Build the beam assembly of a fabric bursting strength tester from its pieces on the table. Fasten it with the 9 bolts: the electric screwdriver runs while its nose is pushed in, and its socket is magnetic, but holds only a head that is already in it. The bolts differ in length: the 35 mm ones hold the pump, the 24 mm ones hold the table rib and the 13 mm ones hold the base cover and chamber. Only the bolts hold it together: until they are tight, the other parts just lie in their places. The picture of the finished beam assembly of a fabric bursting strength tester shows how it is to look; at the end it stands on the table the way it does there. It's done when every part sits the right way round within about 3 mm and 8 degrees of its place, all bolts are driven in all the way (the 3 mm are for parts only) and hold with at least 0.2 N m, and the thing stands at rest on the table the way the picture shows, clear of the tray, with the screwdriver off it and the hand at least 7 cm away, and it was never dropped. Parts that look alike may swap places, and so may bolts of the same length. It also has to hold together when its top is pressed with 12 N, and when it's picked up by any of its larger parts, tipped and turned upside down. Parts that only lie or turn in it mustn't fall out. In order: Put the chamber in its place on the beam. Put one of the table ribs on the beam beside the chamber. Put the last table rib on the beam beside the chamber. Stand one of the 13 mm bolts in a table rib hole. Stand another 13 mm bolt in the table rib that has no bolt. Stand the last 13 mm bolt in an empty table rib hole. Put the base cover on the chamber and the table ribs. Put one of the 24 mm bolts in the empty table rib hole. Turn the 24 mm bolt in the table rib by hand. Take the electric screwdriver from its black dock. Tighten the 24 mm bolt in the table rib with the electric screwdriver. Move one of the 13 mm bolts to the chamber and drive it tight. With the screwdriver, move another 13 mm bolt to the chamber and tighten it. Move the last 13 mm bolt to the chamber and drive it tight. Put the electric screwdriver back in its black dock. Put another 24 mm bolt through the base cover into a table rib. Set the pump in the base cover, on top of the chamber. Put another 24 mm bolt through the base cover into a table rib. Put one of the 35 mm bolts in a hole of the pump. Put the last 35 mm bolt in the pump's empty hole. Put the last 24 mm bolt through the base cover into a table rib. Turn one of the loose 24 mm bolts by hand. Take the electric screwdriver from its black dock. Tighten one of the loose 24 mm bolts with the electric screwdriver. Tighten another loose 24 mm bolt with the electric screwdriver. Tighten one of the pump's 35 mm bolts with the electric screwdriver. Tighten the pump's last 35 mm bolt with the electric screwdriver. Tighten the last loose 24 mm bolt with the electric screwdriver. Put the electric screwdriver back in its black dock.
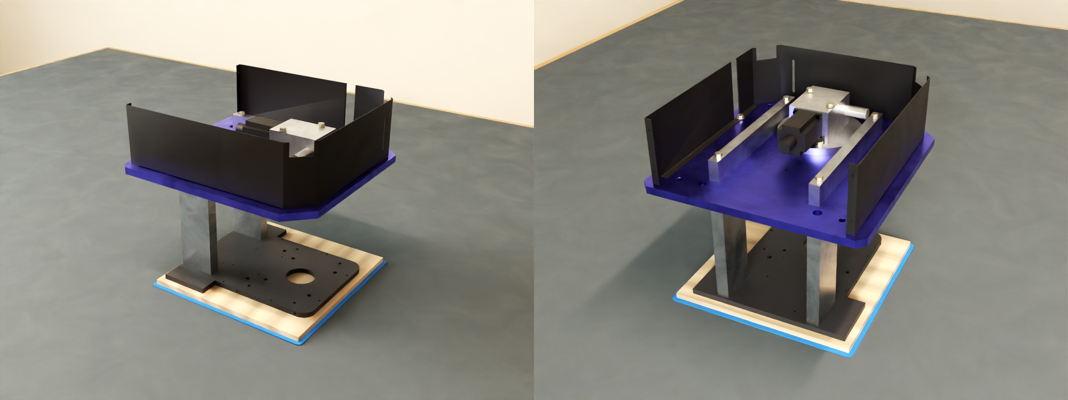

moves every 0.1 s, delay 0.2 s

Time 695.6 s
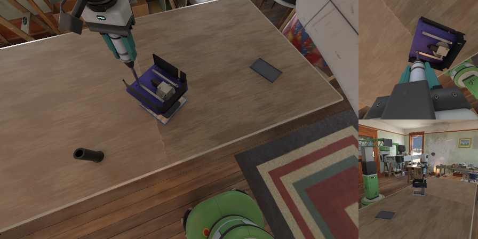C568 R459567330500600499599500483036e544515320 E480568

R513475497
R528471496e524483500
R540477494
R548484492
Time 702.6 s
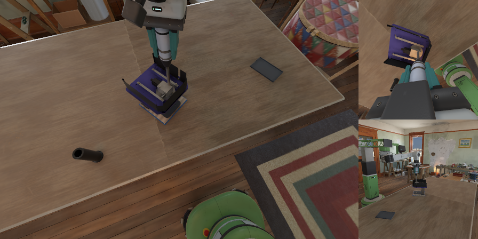C568 R489561324500600499599500483036e574512317 E480568

hold
hold
R500503500
R500503501
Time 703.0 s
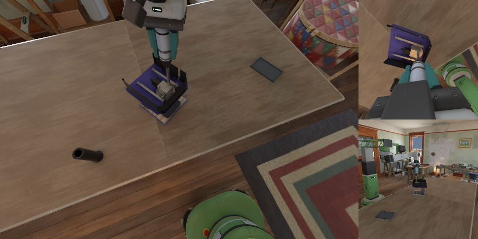C568 R489561324499600499599501483036e575512317 E480568

hold
hold
R500503500
hold
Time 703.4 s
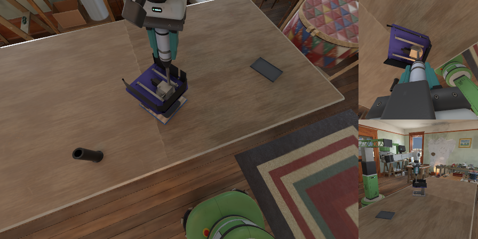C568 R489561324500600499599500483036e574512318 E480568

hold
hold
hold
R501503499
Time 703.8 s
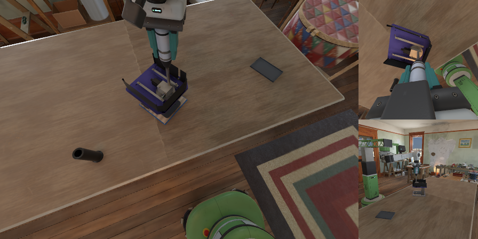C568 R489561324500600499599500483036e574512318 E480568

hold
hold
hold
hold
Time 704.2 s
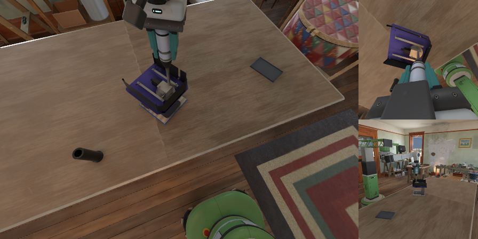C568 R489561324499600499599500483036e574513318 E480568

hold
R500503500
hold
hold
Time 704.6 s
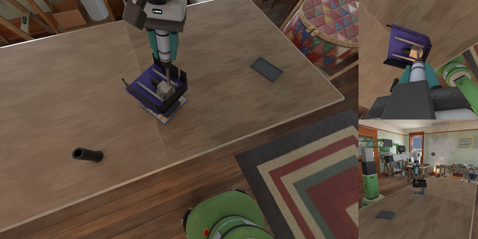C568 R489561324499600499599500483036e574513318 E480568

hold
R501503500
hold
hold
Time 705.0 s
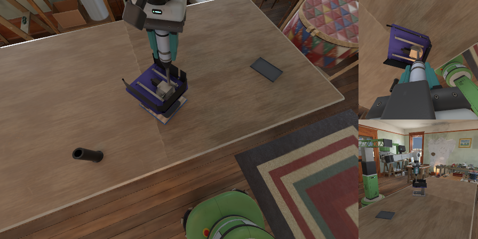C568 R489561324500600499599500483036e574513318 E480568

R500502499
hold
hold
R501503500
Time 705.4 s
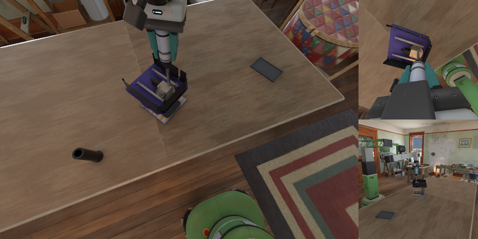C568 R489561324500600500599500484036e574513318 E480568

hold
hold
hold
hold
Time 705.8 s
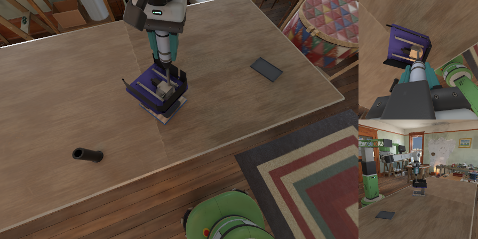C568 R489562324500600499599500483036e574513318 E480568

hold
hold
hold
hold
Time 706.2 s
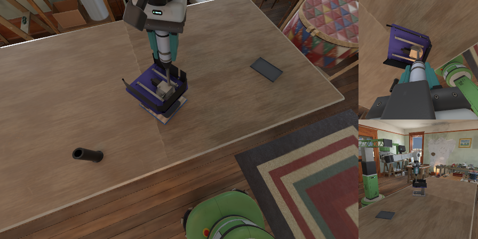C568 R489562324499600499599500483036e574513318 E480568

R501501500
R500498500
R499493500e498492500
R495485499
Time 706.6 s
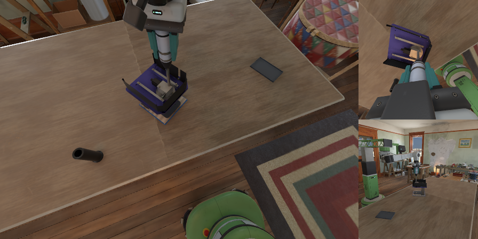C568 R489561324499600499599500483036e574513317 E480568

R488478497
R480484494
R479493494
R486501496
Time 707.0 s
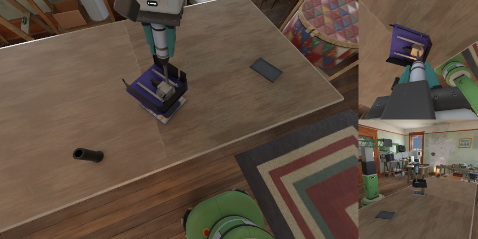C568 R485556323500600499599500483036e569509318 E480568

R495505498
R499506500
R500505500
hold
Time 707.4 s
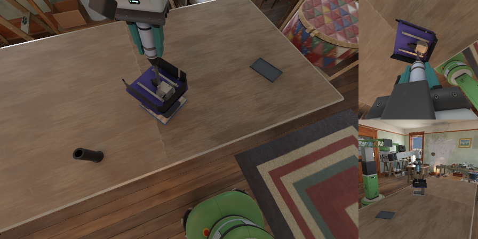C568 R480557321500600499599500483036e566510319 E480568

hold
hold
hold
hold
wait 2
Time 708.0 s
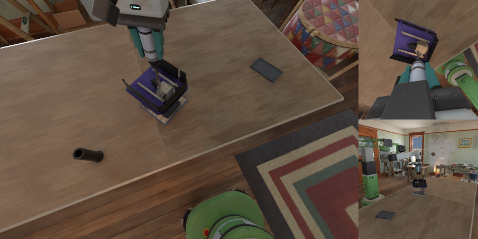C568 R480558322500600499599500483036e566510319 E480568

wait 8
R500499500
R500501500
R500502500
R500502500
R500501500
R500501500
R501502500
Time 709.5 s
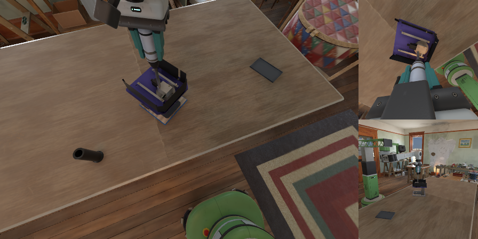C568 R480560322500600499599500483036e566511319 E480568

R501501500
R501502500
R500503500
hold
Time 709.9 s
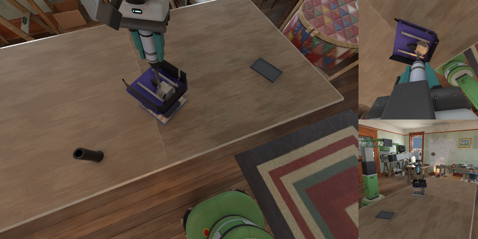C568 R480560322500600499599500483036e566512319 E480568

hold
R500502499
R500503499
hold
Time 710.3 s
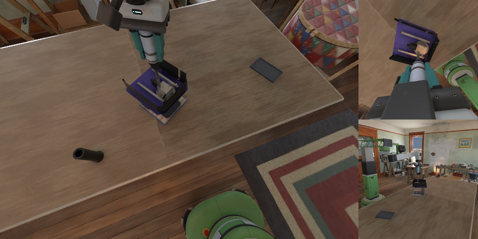C568 R480560322500600499599500483036e566512319 E480568

hold
hold
hold
hold
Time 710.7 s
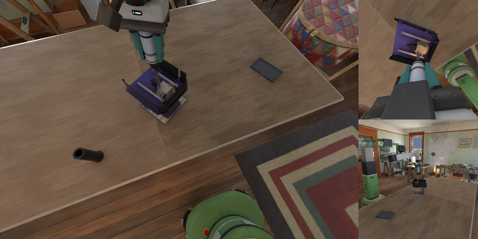C568 R480561322500600499599500483036e566512319 E480568

R501503501
hold
R501502500
hold
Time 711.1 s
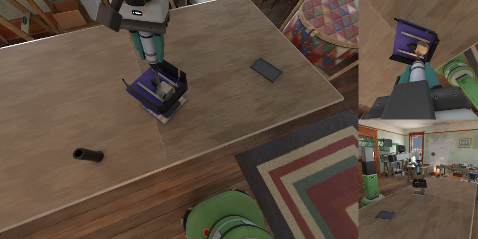C568 R480561322500600499599500483036e566512319 E480568

hold
hold
hold
R501503500
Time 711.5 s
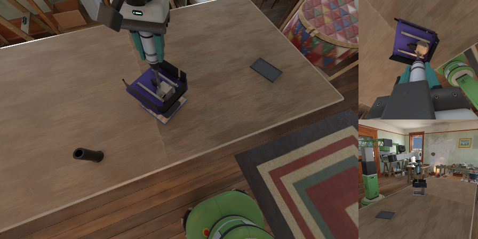C568 R480561322499600499599500483036e566512319 E480568

hold
hold
hold
hold
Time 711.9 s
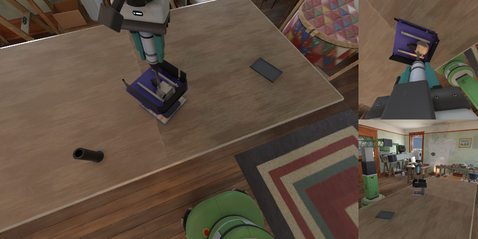C568 R480561322499600499599501483036e566512319 E480568

hold
hold
hold
R500502499
